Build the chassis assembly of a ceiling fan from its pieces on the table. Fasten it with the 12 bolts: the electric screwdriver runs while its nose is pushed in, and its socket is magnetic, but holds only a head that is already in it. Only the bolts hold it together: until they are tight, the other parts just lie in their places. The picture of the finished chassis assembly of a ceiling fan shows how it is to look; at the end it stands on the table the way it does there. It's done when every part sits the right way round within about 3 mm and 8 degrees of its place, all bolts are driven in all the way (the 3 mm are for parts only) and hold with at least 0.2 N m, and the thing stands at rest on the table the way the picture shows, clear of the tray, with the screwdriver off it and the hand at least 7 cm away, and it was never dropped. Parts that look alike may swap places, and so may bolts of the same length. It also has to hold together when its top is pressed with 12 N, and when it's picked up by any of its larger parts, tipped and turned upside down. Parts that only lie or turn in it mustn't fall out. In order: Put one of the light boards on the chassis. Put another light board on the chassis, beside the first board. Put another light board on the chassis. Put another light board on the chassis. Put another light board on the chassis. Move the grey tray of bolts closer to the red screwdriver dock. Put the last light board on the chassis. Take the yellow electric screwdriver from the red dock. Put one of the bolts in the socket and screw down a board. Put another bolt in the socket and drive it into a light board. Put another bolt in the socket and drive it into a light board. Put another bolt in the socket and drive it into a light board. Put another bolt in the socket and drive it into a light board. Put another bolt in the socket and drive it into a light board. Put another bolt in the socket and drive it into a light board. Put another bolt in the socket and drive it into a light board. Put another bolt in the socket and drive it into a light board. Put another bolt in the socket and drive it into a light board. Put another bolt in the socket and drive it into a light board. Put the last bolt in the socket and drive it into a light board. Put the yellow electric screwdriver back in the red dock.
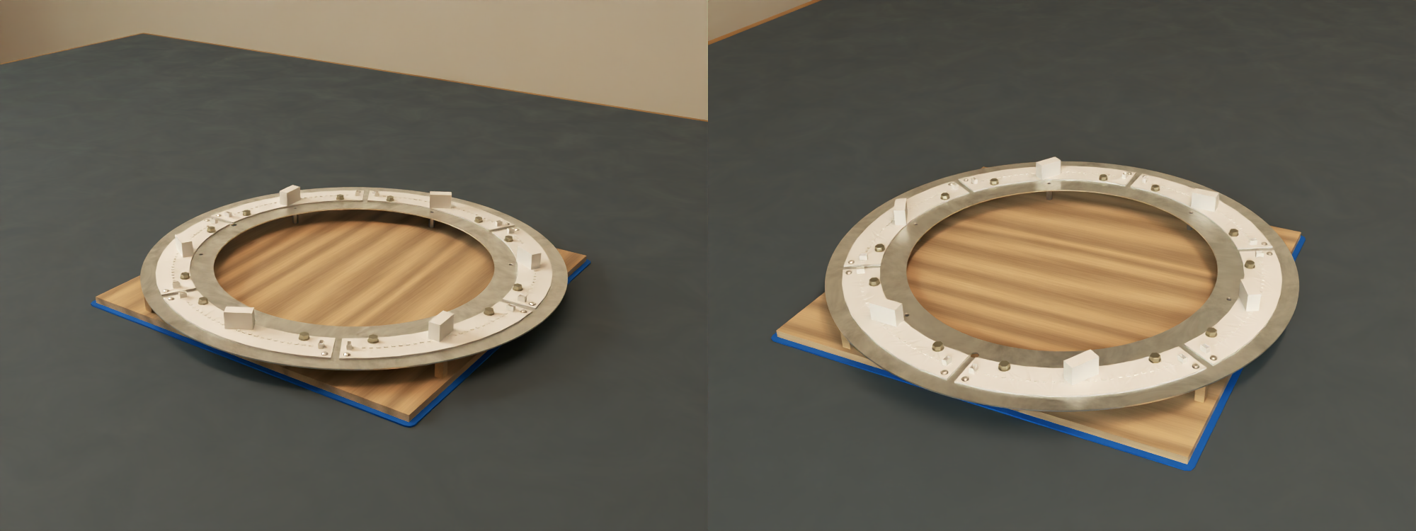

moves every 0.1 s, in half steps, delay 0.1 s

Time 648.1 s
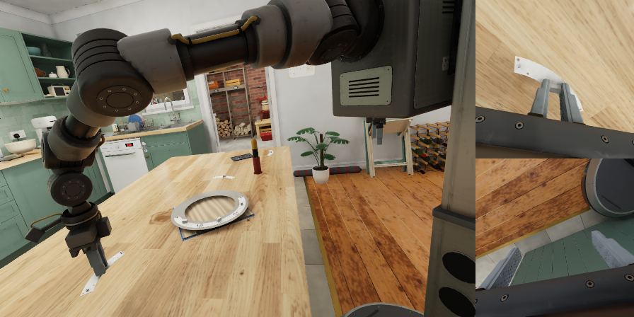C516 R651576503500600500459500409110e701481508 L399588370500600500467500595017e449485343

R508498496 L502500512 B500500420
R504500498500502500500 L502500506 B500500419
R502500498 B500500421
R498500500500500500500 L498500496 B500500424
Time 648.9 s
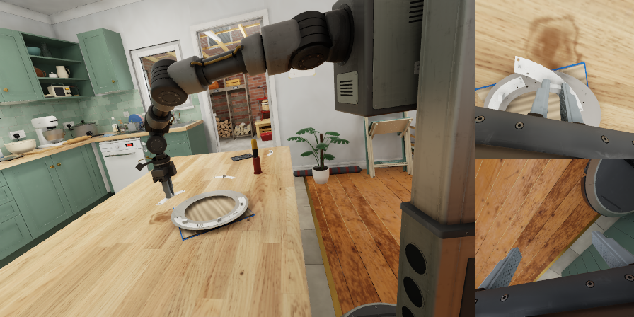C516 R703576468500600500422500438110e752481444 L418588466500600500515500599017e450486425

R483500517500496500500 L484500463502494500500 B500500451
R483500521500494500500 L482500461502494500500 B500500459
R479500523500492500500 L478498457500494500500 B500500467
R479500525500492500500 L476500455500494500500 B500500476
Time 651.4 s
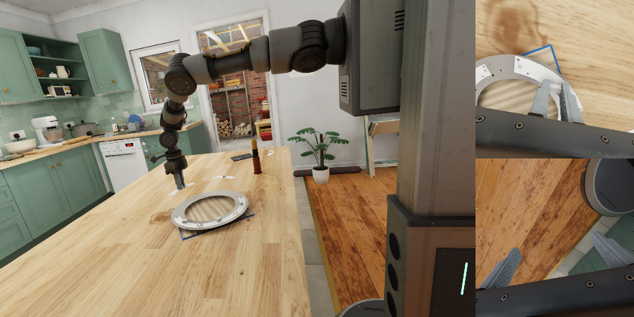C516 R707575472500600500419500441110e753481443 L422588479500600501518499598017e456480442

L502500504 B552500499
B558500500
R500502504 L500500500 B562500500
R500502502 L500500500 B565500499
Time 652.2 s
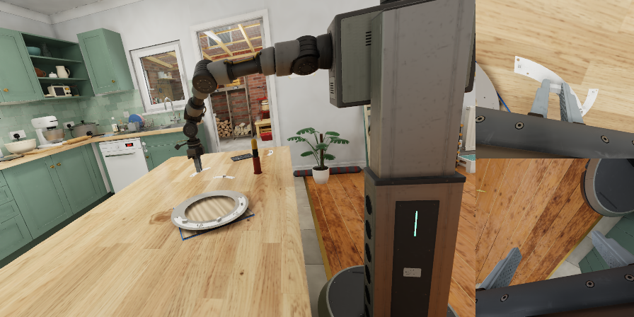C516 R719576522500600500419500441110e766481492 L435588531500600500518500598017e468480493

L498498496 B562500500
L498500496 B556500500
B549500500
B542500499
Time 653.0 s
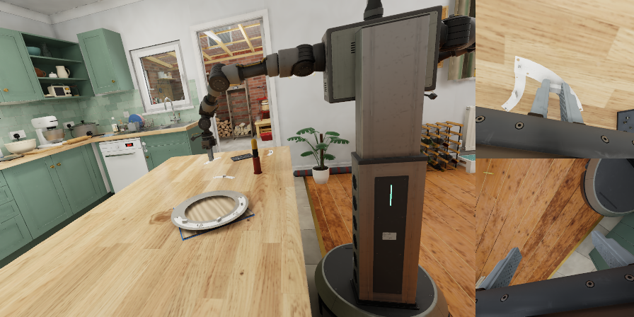C516 R730576563500600500419500442110e776481533 L445588573500600500519500598017e479480535

hold
hold
hold
hold
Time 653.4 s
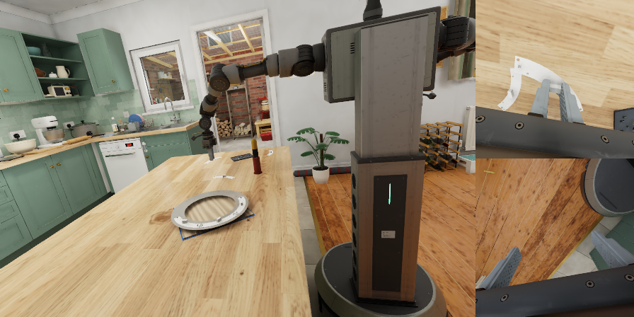C516 R730576564500600500419500442110e776481535 L445588574500600500519500598017e479480536

hold
hold
hold
hold
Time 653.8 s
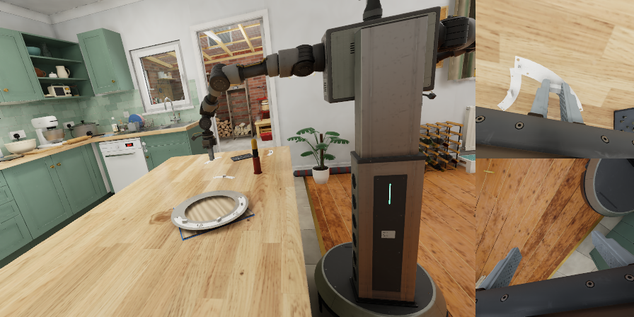C516 R730576564500600500419500442110e776481535 L446588574500600500519500598017e479480536

hold
hold
hold
hold
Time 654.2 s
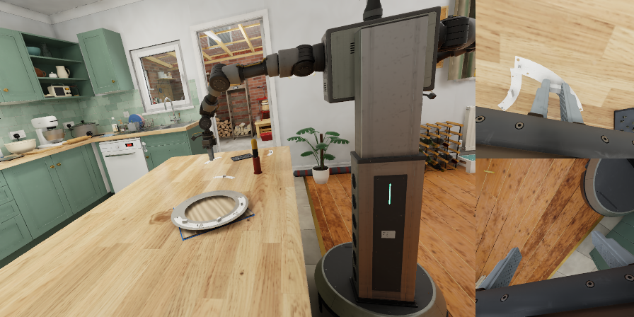C516 R730576564500600500419500442110e776481535 L445588574500600500519500598017e479480536

hold
B500500502
R496500506500498500500 L494500490500498500500 B500500510
R485500517500496500500 L485500469500496500500 B500500524
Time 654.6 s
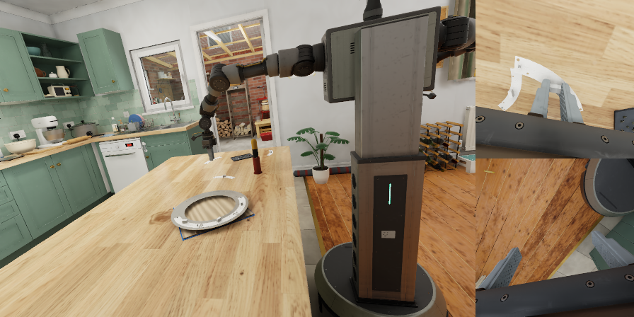C516 R730576564500600500419500442110e776481535 L445588573500600500519500598017e479480536

R473500529500492500500 L472500443500492500500 B500500538
R465498533500490500500 L467500429502488500500 B500500549
R463498530500490500500 L471500427502488500500 B500500558
R465498527500490500500 L481500433500490500500 B500500566
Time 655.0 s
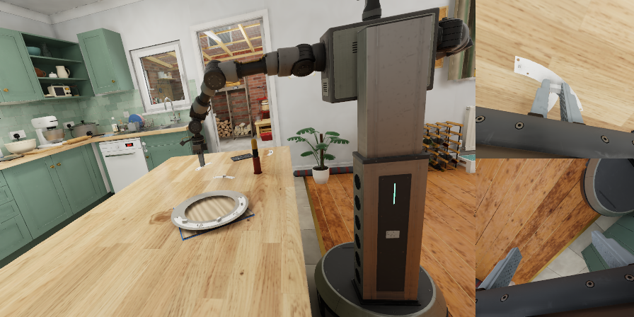C516 R712576582500600500431500427110e759481563 L431588536500600500499500600017e472476507

R471500523500490500500 L488498441500492500500 B500500572
R477500517 L494498454500494500500 B500500574
R486500507502496500500 L499500472e503500484 B500500572
Re494496504 L500500490 B500500570
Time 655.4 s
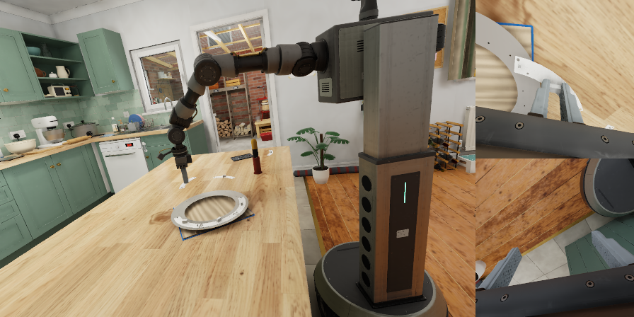C516 R686576599500600499451499413110e739481586 L423588487500600500475500597017e470474477

R506498496500502500500 L500498508 B500500563
R516498495500504500500 L499498526500504500500 B500500555
R528502491500506500500 L498500544500506500500 B500500544
R538502492500508500500 L494498560498508500500 B500500532
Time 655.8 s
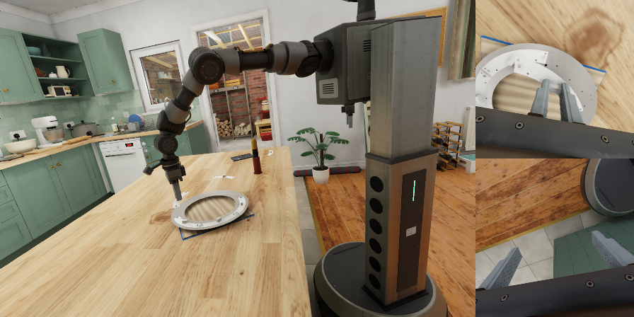C516 R662575607500600500468500405110e717481605 L426589448500600501458499591017e474475446

R546502490500510500500 L491498570498510500500 B500500519
R551502488500510500500 L489500580500512500500
R547500488500510500500 L489498576500510500500
R536500491500508500500 L494498560500508500500
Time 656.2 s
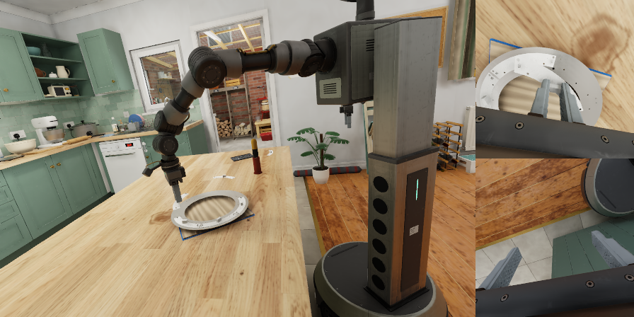C516 R663576607500600500468500405110e717481608 L426588449500600500458500591017e475477441

R520500495500506500500 L497500534
R508500496 L497502514500502500500
hold
R502500498 L500500502
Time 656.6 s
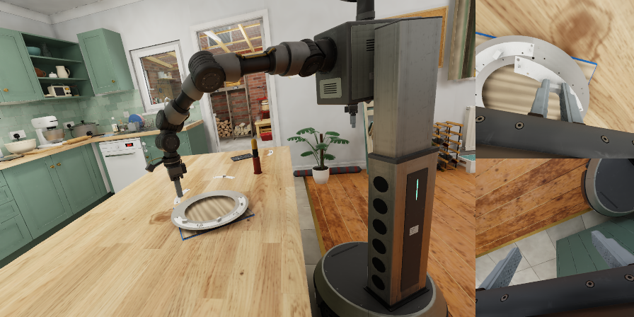C516 R668576605500600500464500407110e723481606 L425588458500600500462500592017e473480445

R502500500
hold
hold
hold
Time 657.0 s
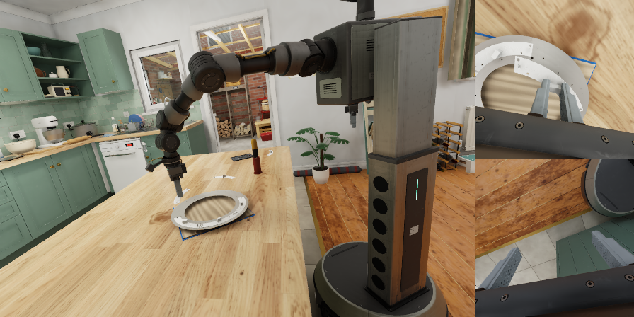C516 R668576605500600500464500407110e723481606 L425588458500600500462500593017e473480445

hold
hold
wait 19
L496510504
L488528509500502500500
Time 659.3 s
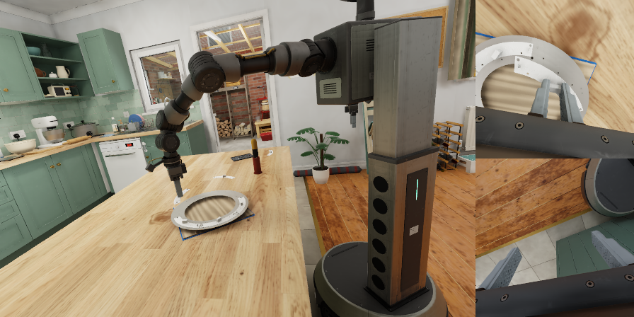C516 R668576605500600500464500407110e723481606 L424589458500600500462500593017e473481445

L482544511
L480556511500502500500
R500500500 L486552507
L496536504500502502500
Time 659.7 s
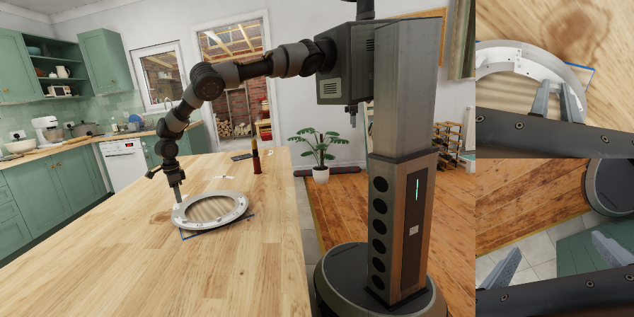C516 R668576605500600500464500407110e723481606 L421597460501600500463500593017e471488452

L500516498
L502504498
hold
hold
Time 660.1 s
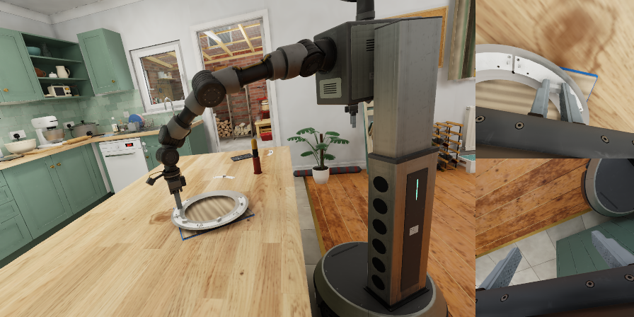C516 R668576605500600500464500407110e723481606 L421602460500600500464500593017e471492455

hold
hold
hold
hold
hold
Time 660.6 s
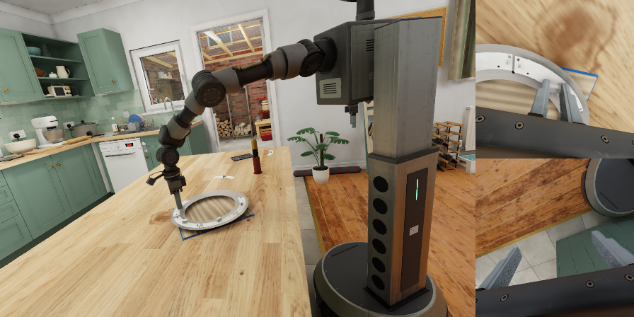C516 R668576605500600500464500407110e723481606 L421602460500600500464500593017e471492455

hold
hold
L500500500
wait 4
L502502500
L502504500
L502506500
L502506500
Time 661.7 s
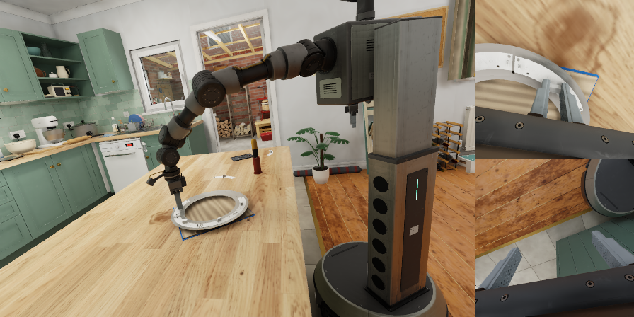C516 R668576605500600500464500407110e723481606 L421603460500600500464500593017e471493455

L500504500502500500500
L502506500
hold
L502504500
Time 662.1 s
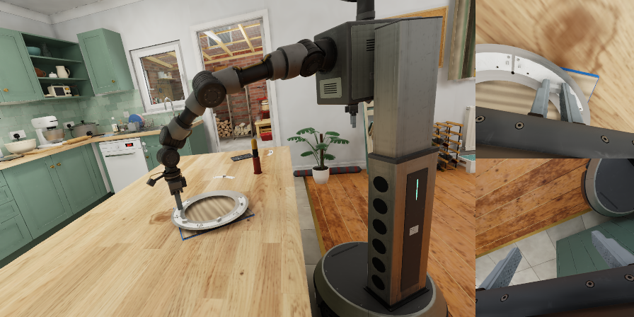C516 R669576605500600500464500407110e723481606 L421603460499600501464499593017e471493455

hold
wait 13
L502504500500500500519
L502502500
L502500500
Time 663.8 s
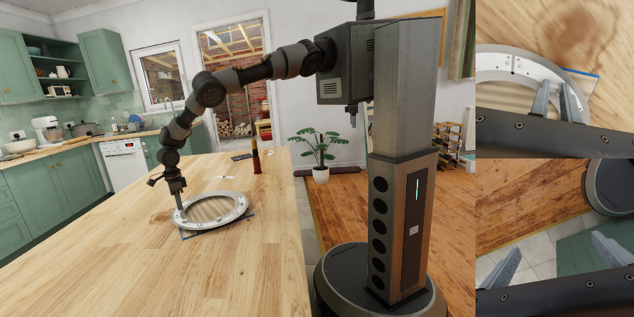C516 R668576605500600500464500407110e723481606 L421604460500600501464499593031e471493455

hold
L500492500
L500478500
L500464500
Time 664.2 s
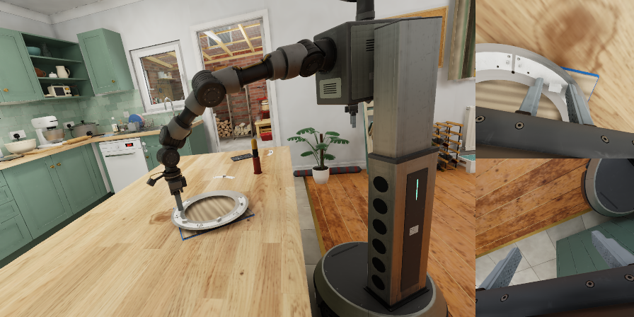C516 R668576605500600500464500407110e723481606 L421602460500600501464499593036e471492454

L498456502
L498460500
L500478500
hold
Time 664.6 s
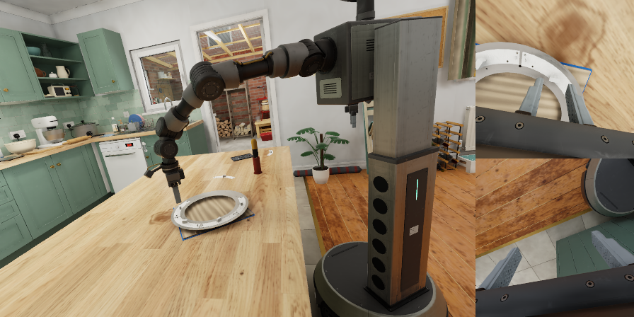C516 R668576605500600500464500407110e723481606 L421594460499600501464499593036e472486451

L500500500
hold
hold
hold
hold
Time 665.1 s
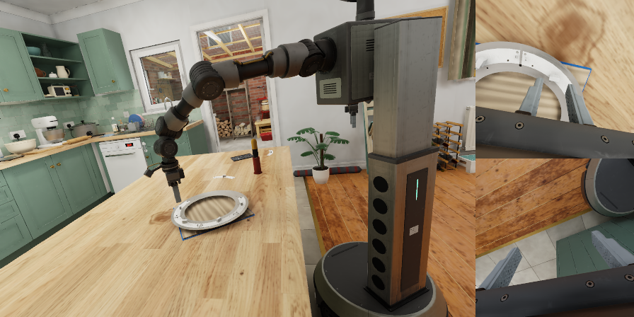C516 R668576605500600500464500407110e723481606 L421594460500600501464499593036e472486450

hold
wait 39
L504500508500504500500
L511500520500512500500
L520500541500526500500
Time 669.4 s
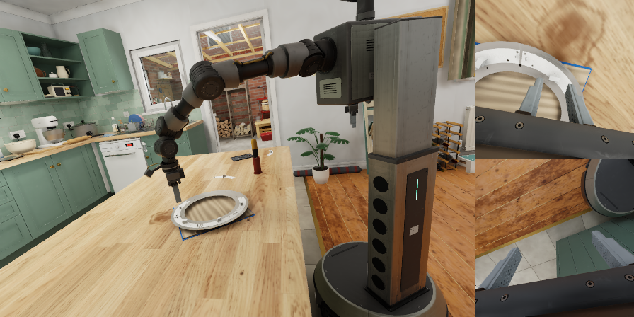C516 R668576605500600500464500407110e723481606 L421594461500600501465499594036e472486451

L531500563500540500500
L539502580500550500500
L544506588498554500500
L546506594498558500500
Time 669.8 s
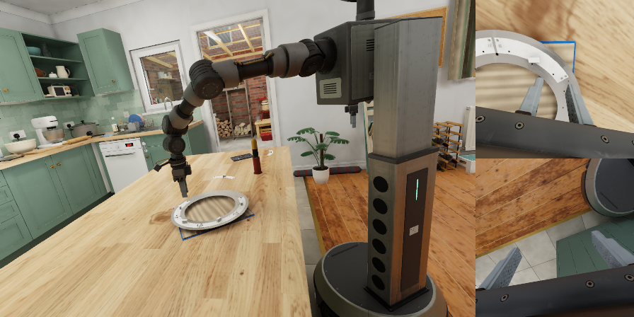C516 R668576605500600500464500407110e723481606 L428594476500600501497499600036e471486452

L548504594500558500500
L550502594500556500500
L548500596500556500500
L544500594500556500500
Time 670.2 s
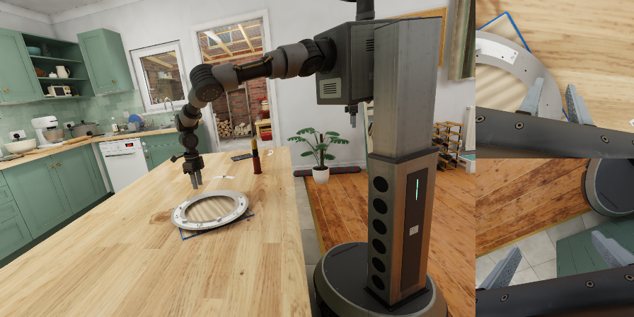C516 R668576605500600500464500407110e723481606 L438595494499600500535500594036e470488457

L542502594500558500500
L542502592500558498500e495516562
L544500594500556498500
L546500594500556500500
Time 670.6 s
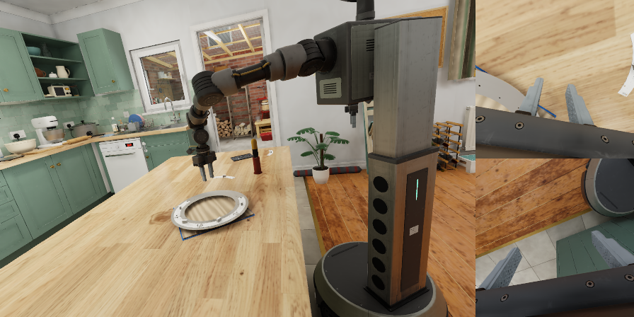C516 R668576605500600500464500407110e723481606 L447595514500600500572500570036e469492468

L548504594500558500500
L544504590500556500500
L538502586500554500500
L529502569500542500500
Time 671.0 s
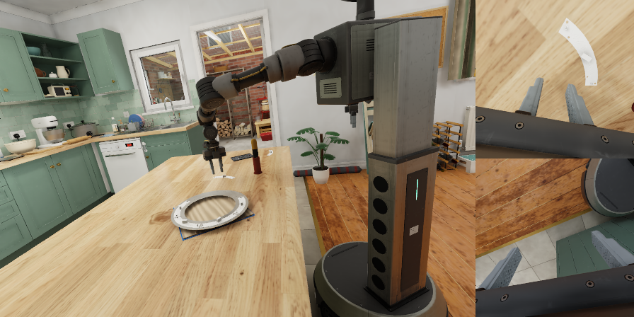C516 R668576605500600500464500407110e723481606 L457596535500600500594500533036e470496484

L522502551500530500500
L513502527500518500500
L506500510
hold
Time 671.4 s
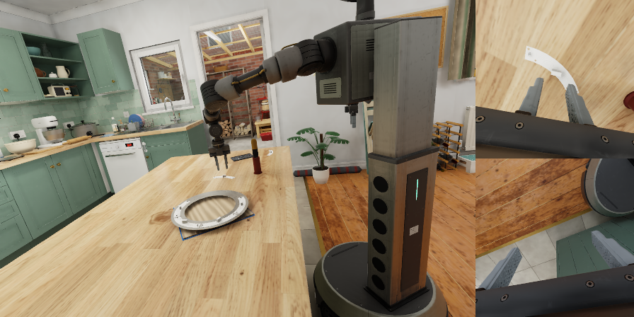C516 R668576605500600500464500407110e723481606 L462596546500600500600500509036e472498494

hold
hold
hold
hold
L500500500
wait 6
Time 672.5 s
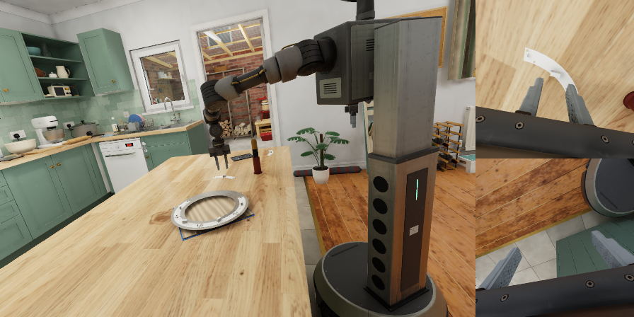C516 R668576605500600500464500407110e723481606 L462596547500600500600500509036e472498494

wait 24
L500502500
L500516502
L502532506
L502544506
L502546506500500502500
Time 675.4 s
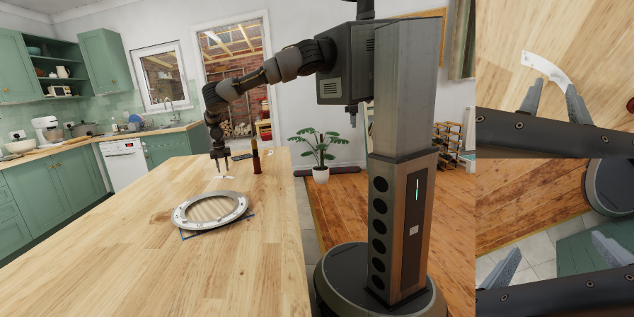C516 R668576605500600500464500407110e723481606 L462601548500600500600500509036e473500496

L502536504
L500520500
hold
hold
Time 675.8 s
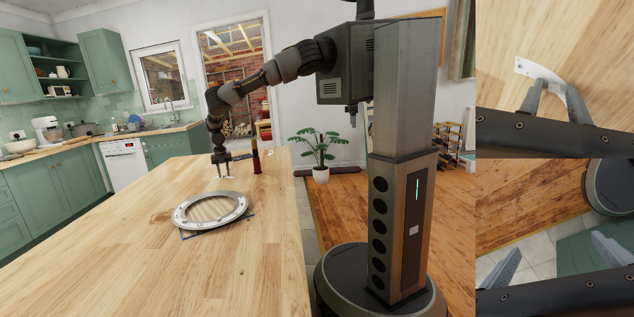C516 R668576605500600500464500407110e723481606 L462608548500600500600500509036e475505499

L500500500
hold
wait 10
L500500500500500500464
hold
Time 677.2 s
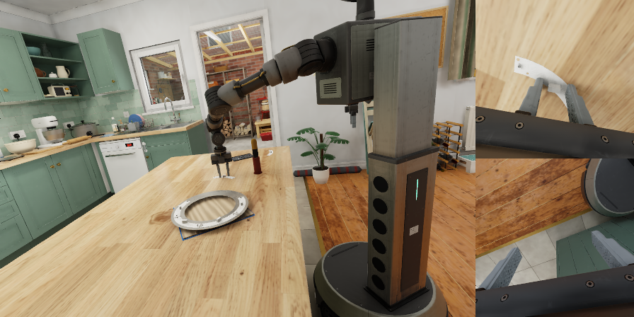C516 R668576605500600500464500407110e723481606 L462608548500600500600500509036e475505499

hold
hold
hold
L500494500
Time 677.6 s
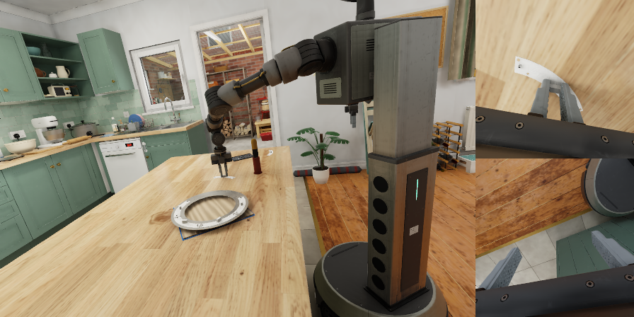C516 R668576605500600500464500407110e723481606 L462608548500600500600500509017e475505499

L500488500
L500476496
L498466492500498500500
L493464478500492500500
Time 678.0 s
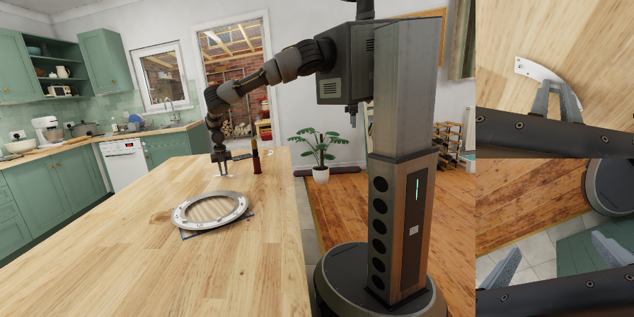C516 R668576605500600500464500407110e723481606 L462604548499600500600501509017e474503498

L488468457500484498500
L479478433500476498500
L472488413500468500500
L468494405500466500500
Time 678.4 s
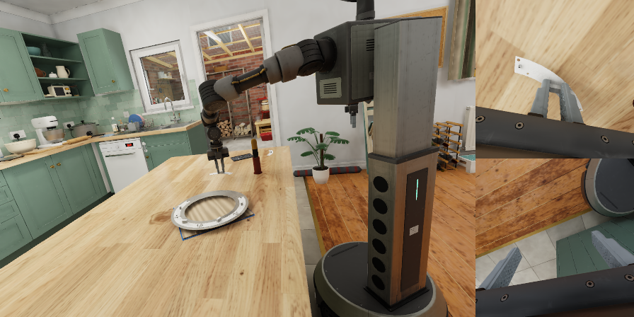C516 R668576605500600500464500407110e723481606 L458598534500600500596500526017e470497483

L468498405500464500500
L468498409500464500500
L468498407500466500500
L466496403500466500500
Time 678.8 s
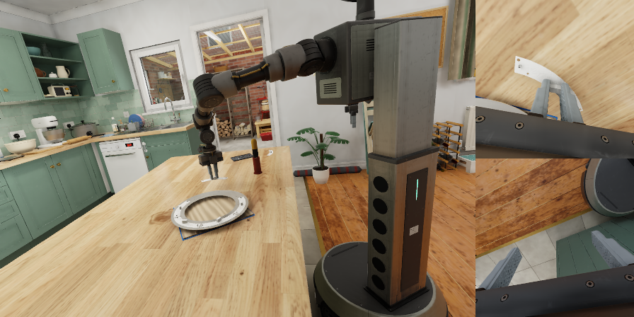C516 R668576605500600500464500407110e723481606 L451598516500600500588500548017e469494471

L466490401500466500500
L468490405500466500500
L468494411500466500500
L475506429500474500500
